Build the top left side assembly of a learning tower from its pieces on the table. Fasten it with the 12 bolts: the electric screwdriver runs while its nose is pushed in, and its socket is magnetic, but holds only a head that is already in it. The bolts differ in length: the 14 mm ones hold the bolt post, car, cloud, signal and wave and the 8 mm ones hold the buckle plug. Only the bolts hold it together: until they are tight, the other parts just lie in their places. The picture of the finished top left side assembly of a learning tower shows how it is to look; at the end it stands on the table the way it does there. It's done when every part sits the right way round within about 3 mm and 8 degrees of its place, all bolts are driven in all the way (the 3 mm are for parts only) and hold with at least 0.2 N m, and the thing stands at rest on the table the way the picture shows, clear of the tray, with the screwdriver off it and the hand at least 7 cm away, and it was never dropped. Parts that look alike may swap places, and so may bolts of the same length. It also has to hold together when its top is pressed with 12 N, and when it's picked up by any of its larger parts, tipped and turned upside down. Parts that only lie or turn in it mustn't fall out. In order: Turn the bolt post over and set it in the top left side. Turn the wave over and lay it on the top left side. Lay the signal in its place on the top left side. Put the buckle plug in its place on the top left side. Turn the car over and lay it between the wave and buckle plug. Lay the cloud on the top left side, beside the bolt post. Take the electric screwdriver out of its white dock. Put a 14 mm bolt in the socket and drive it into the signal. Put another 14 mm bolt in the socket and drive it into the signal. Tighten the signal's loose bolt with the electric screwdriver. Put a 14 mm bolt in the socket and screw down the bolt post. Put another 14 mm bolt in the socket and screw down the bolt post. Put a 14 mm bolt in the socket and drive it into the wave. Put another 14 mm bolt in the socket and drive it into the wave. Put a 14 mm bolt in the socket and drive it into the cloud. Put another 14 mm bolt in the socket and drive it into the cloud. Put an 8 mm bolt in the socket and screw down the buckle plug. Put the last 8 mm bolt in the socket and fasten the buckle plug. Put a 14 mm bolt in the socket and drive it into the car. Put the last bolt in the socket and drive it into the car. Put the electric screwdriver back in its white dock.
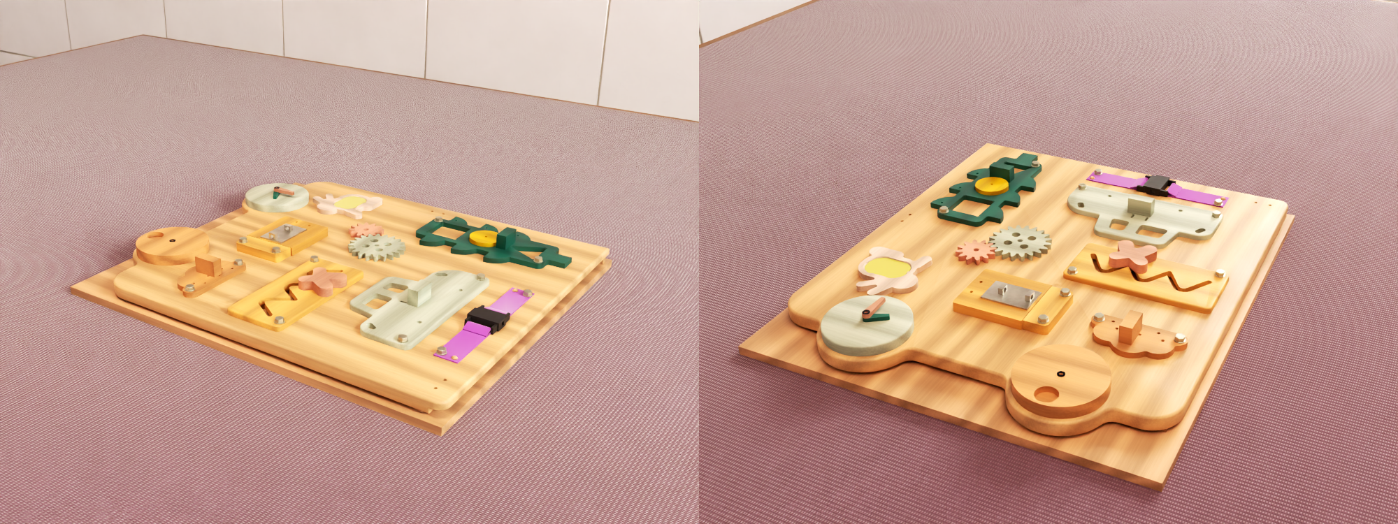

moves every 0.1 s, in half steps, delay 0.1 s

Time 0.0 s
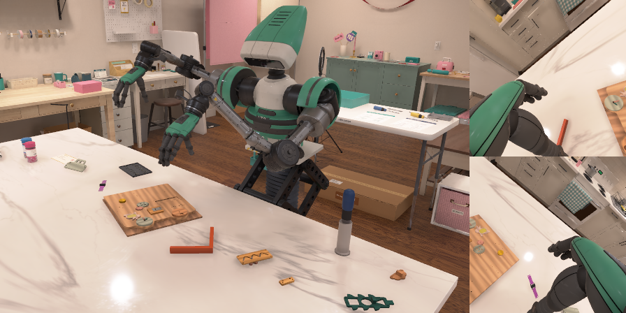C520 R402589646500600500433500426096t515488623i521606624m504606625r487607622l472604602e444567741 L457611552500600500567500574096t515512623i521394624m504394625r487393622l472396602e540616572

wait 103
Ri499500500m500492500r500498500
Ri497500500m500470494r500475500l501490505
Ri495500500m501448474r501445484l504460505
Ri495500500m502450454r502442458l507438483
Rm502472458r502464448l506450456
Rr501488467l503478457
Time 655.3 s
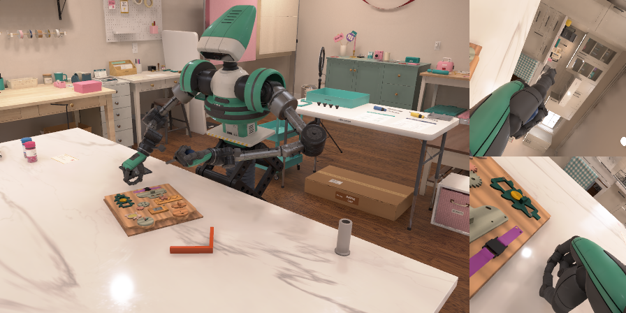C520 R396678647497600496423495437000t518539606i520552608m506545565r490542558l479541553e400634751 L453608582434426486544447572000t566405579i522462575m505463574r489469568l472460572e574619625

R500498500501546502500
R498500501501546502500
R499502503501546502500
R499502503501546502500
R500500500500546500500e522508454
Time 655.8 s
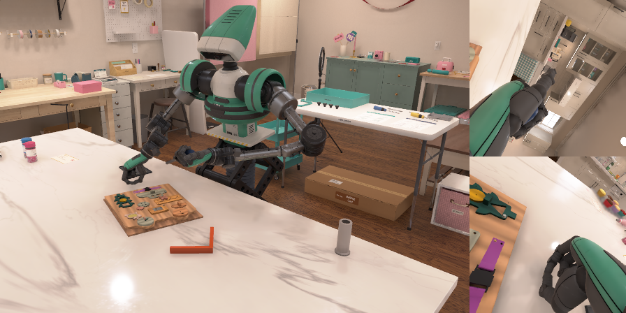C520 R395678648495600498402494479000t518539606i520552608m506545565r490542558l479541553e408640738 L453608582434426486544447572000t566405579i522462575m505463574r489469568l472460572e574619625

R500500500500544500500
R498504501503538501500
R498508501503526501500
R500510500500516500500
R501510502
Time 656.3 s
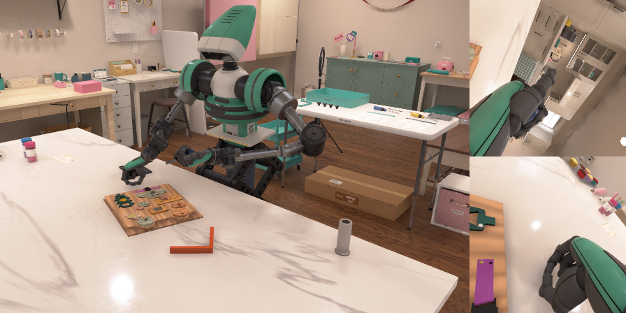C520 R395679648495600500400495508000t518539606i520552608m506545565r490542558l479541553e412641731 L453608581434426486544447572000t566405579i522462575m505463574r489469568l472460572e574619625

R501508502500502500500
Rt500501499i500498499
Rt499500500i500499500
R500500500t500499500i500501500
Rt500498500i500502500
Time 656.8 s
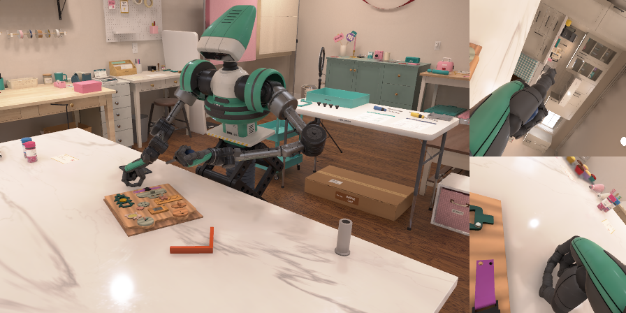C520 R395681648495600500401495510000t518539606i520552608m506545565r490542558l479541553e413642730 L453608582434426486544447572000t566405579i522462575m505463574r489469568l472460572e574618625

Rt501497500i500503500
Rt500497500i499505500m500499502r500500502l500499501
Rt500499500m500499505r500498503l500498503
Ri499503500m500500506r500497504
Rt499498500i499503500m500500502r500498503l501499503
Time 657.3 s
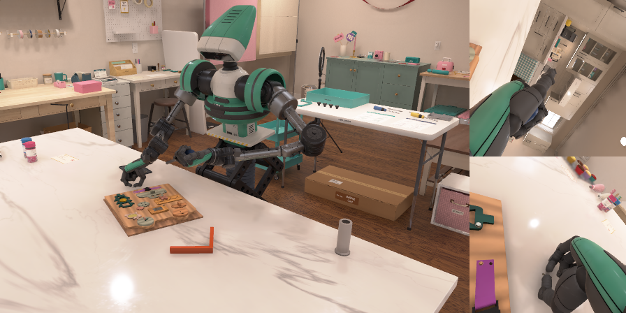C520 R395681648495600500401495510000t518536606i519557608m506544569r490541561l478540555e413642730 L453608582434426486544447572000t566405579i522462575m505463574r489469568l472460572e574618625

Rm500500502r500500502l501499502
Rm500500502r500500502l500500502
Rt500499500i500501500r500500502l500500502
R501490502m500500502r500500502
R501474502m500500502
R500464500r500501501
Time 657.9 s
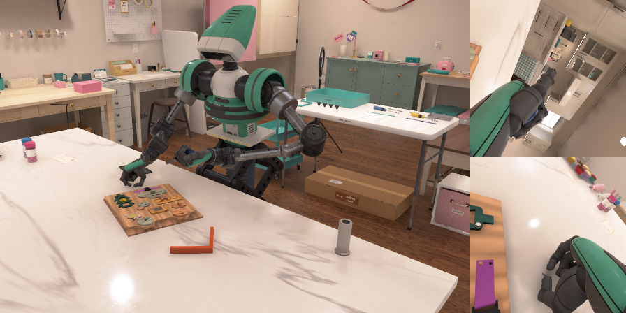C520 R395679648495600500401495510003t517534606i518560608m506544573r490539565l479539559e413641730 L453608582434426486544447572000t566405579i522462575m505463574r489469568l472460572e574618625

R500462500
R500470500
R500484500
hold
hold
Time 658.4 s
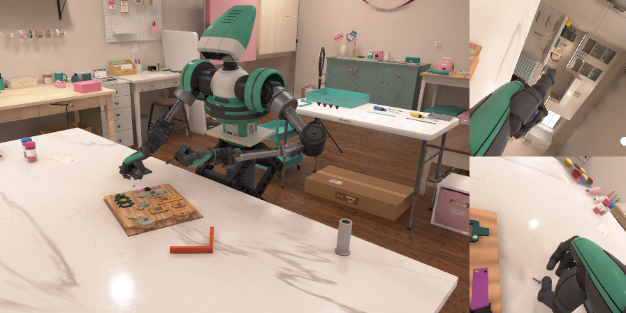C520 R395672648495600500401495510003t517534606i518560608m506544574r490540566l479539559e412640729 L453608582434426486544447572000t566405579i522462575m505463574r489469568l472460572e574618625

hold
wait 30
R501496502500498500500
R501490502500494500500
R500484500500488500500 L496498504
R500482500500474500500 L486500516
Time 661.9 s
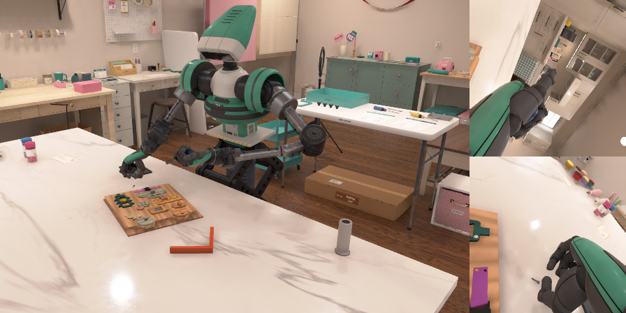C520 R395671648495600500400495507003t517534606i518560608m506544574r490540566l479539559e412640729 L453608582434426486544447572000t566405579i522462575m505463574r489469568l472460572e574618625

R500488500500460500500e470488535 L469502531
R500496500500450500500 L449508550
R499500498500444500500 L433510562m500498493
R499502498499442498500 L426510568e435556512
R500502500499442498500 L434508560
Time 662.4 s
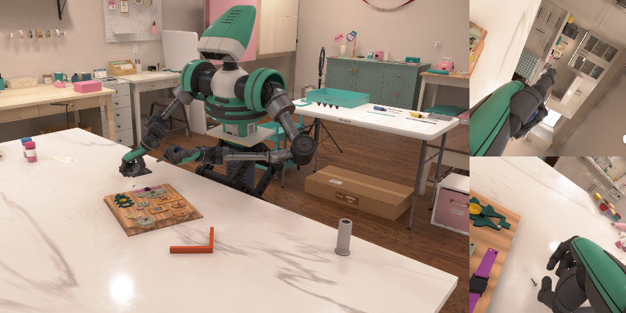C520 R395669647495600498406494465003t517534606i518560608m506544574r490540566l479539559e405637739 L440611593434426486545447572000t566405579i522462575m505463574r489469568l472460572e566629627

R500500500499442498500 L451506545
R501500497497442499500 L471504528
R501502497498442501500e474468546 L488500512
R500502500500442500500
R499500498499442498500
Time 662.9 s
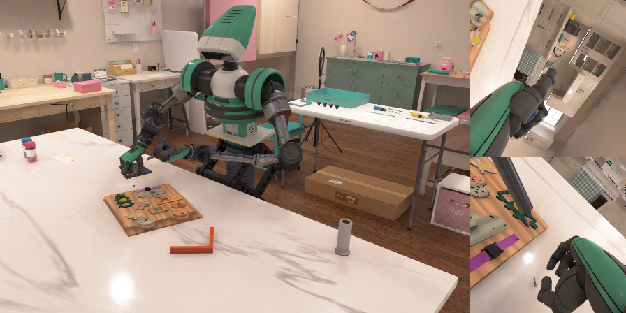C520 R395670647496600496438494422003t517534606i518560608m506544574r490540566l479539559e398631751 L431612601434426486545447572000t566405579i522462575m505463574r489469568l472460572e555637629

R499502498499442498500
R499502498499442498500
R499502498499442498500
R499502498499442498500
R497502499499442498500
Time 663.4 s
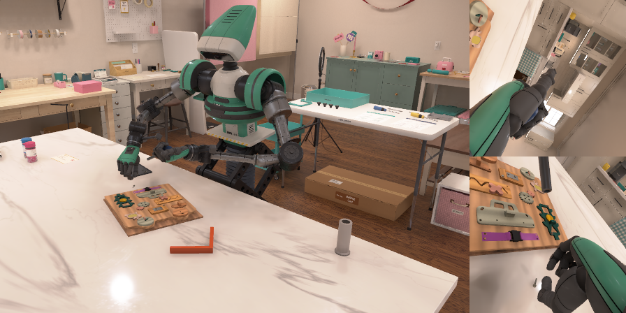C520 R395671646499600495487495401003t517534606i518560608m506544574r490540566l479539559e392623757 L431612601434426486545447572000t566405579i522462575m505463574r489469568l472460572e555637629

R498500496499442498500
R498502496499442498500
R498502496499442498500
R499502498499440498500
R499500498500440500500
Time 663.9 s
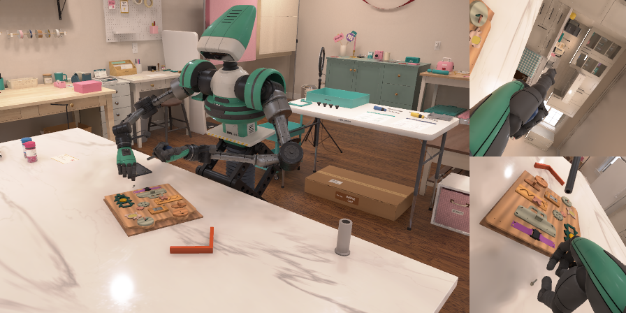C520 R395672646503600495546494411003t517534606i518560608m506544574r490540566l479539559e390620751 L431612601434426486544447572000t566405579i522462575m505463574r489469568l472460572e555637629

R501500497500442500500
R501500497500442500500
R501502497500442500500
R501504497500442500500
R499502498500442500500
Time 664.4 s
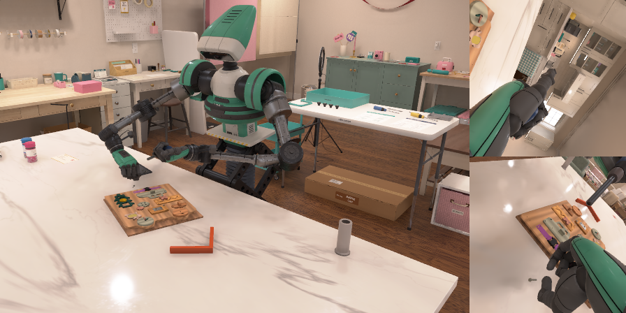C520 R395672645505600497582494443003t517534606i518560608m506544574r490540566l479539559e391620740 L431612601434426486544447572000t566405579i522462575m505463574r489469568l472460572e555637629

R499500498500446500500
R501502497500454500500
R502502499501466502500
R500500500501478502500
hold
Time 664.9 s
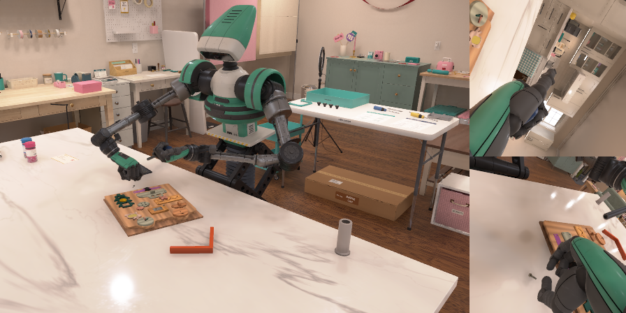C520 R395673645506600499598494482003t517534606i518560608m506544574r490540566l479539559e394617724 L431612601434426486545447572000t566405579i522462575m505463574r489469568l472460572e555637629

hold
hold
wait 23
R501502502
R502506504
R503514505
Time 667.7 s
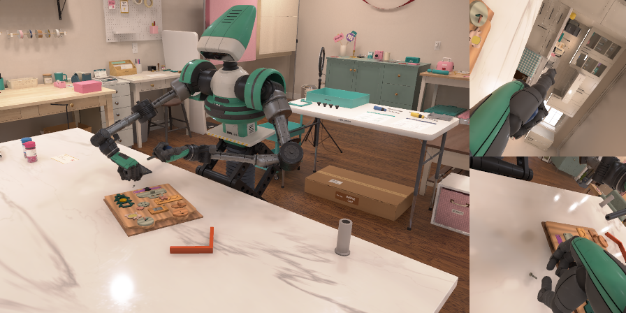C520 R395674645506600499598494484003t517534606i518560608m506544574r490540566l479539559e394617723 L431612601434426486545447572000t566405579i522462575m505463574r489469568l472460572e555637629

R502522508
R502524508
R503522505
R502518504e497500504
R501512502
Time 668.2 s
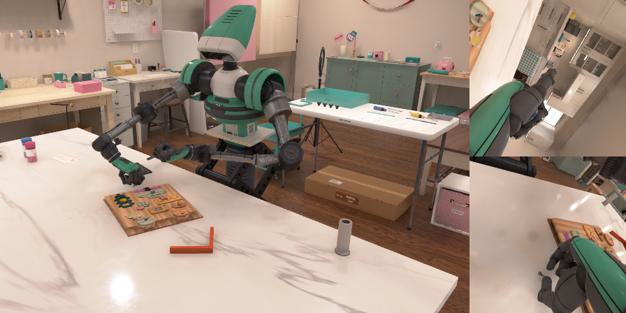C520 R396679646506600499598494484003t517534606i518560608m506544574r490540566l479539559e395619724 L431612601434426486545447572000t566405579i522462575m505463574r489469568l472460572e555637629

R498508501
R502504499
R503504501
hold
hold
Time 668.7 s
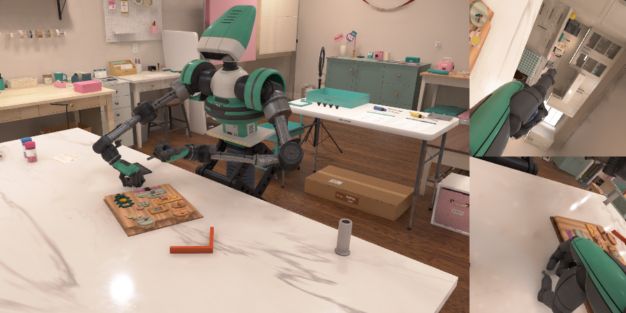C520 R396681646506600499598494484003t517534606i518560608m506544574r490540566l479539559e395619724 L431612601434426486545447572000t566405579i522462575m505463574r489469568l472460572e555637629

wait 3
R500502500t500500501
R500504500
R500506500
Rt500504501i500496500
R501506502i500495500
hold
Rt500502500i501495500
Ri500495500
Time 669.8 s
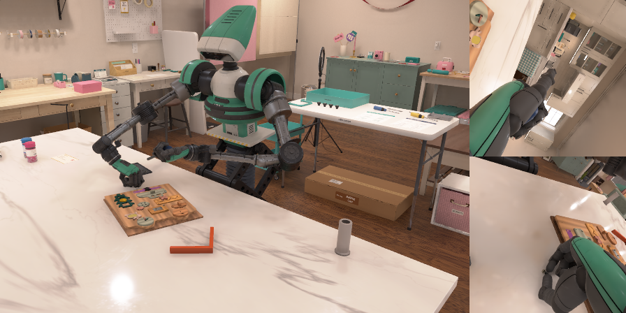C520 R395681646505600499598494483000t517537606i519556608m506544574r490540566l479539559e395619723 L431612601434426486545447572000t566405579i522462575m505463574r489469568l472460572e555637629

Rt500502500
Ri500497500
Rt500503500
Rt500500499i500499499
Rt501502499i501497499m500500497r500500497l500501498
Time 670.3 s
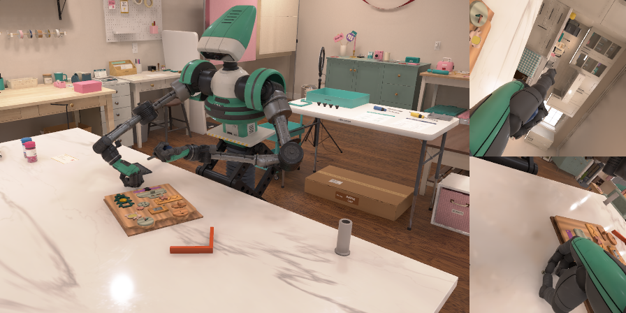C520 R396681646506600499598494484000t517539606i519553608m506544574r490540566l479539559e395619723 L431612601434426486545447572000t566405579i522462575m505463574r489469568l472460572e555637629

Rl501500497
Rm500500497r500500497l501500497e523532497
Rt500502499m500500497r500500497l501501498
Ri500497499m500500497r500500497l500501498
Rt500503499m500500497l500501498
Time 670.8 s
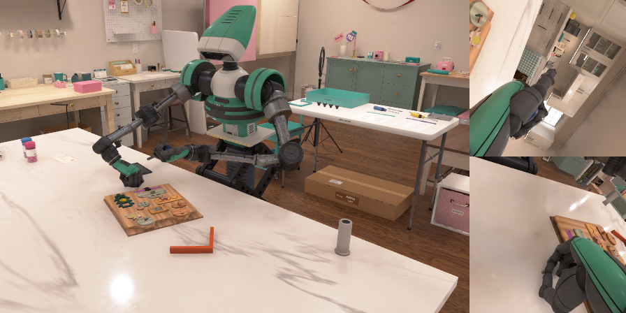C520 R396682646506600499598494484000t518539605i520552607m507544570r490540562l479539556e398623723 L431612601434426486545447572000t566405579i522462575m505463574r489469568l472460572e555637629

R501504502m500500497r500501498
R500502500l500501498
hold
R500500500r499501499
R501496502
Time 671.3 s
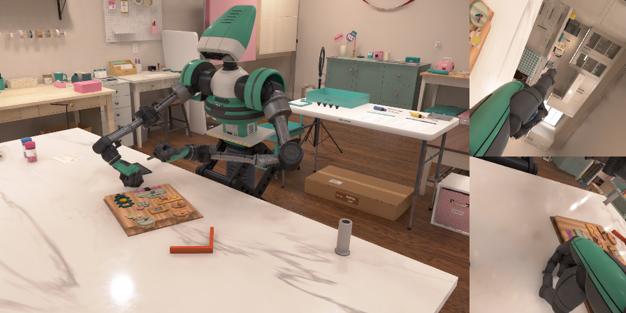C520 R396681646506600499598494484000t518539606i519552607m507544566r490541559l479541553e398623723 L431612601434426486545447572000t566405579i522462575m505463574r489469568l472460572e555637629

R499490503
R500484500
R500476500
R501472502
R501476502
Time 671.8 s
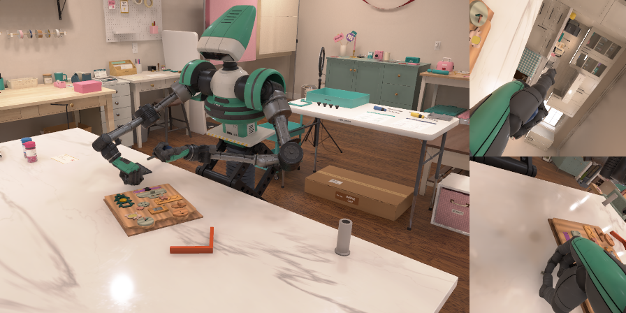C520 R396678646506600499598494484000t518539606i519552608m507544566r490542558l479541553e397622724 L431612601434426486545447572000t566405579i522462575m505463574r489469568l472460572e555637629

R500482500
R500490500
hold
R500498500i500497498
hold
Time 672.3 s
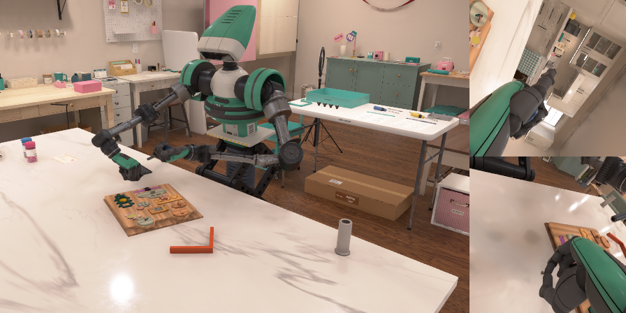C520 R396674647506600499598494484000t518539606i519552608m507544566r490542558l479541553e396622725 L431612601434426486545447572000t566405579i522462575m505463574r489469568l472460572e555637629

Ri501497498
hold
hold
hold
hold
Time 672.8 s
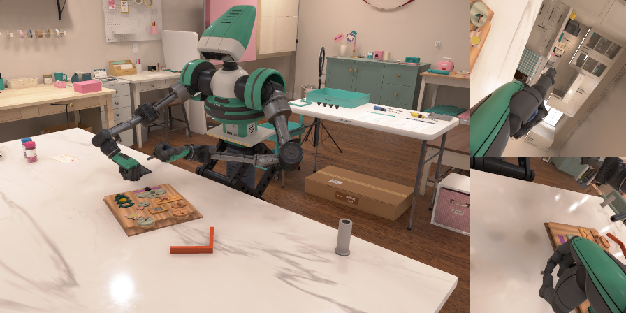C520 R396674647506600499598494484000t518539606i520552608m507544566r490542558l479541553e396622724 L431612601434426486545447572000t566405579i522462575m505463574r489469568l472460572e555637629

hold
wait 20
Ri500496498
hold
R500498500500504500500
R501496502500510496500t501503499
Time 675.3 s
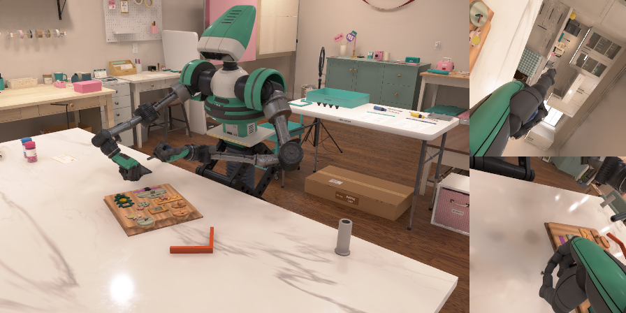C520 R396674646506600499598494483000t518539606i519551608m507544566r490542558l479541553e396622724 L431612601434426486545447572000t566405579i522462575m505463574r489469568l472460572e555637629

R501494502502518490500
R501494502503524487500
R501494502504528485500
R501492502504532485500
R501492502504532485500
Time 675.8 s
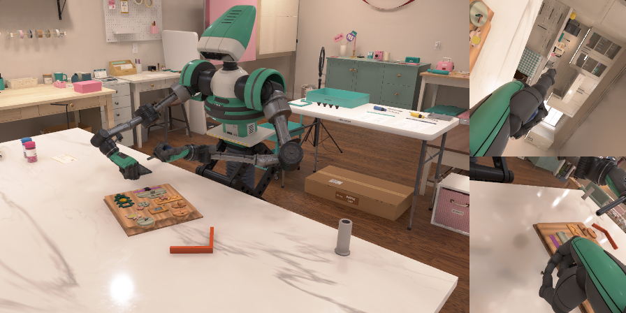C520 R396673647516599499592485463000t518539606i519551608m507544566r490542558l479541553e396623728 L431612601434426486545447572000t566405579i522462575m505463574r489469568l472460572e555637629

R502494504503532483500
R502494504505532482500
R501492502505532482500
R501492502504534485500e498508537
R502494504503534483500
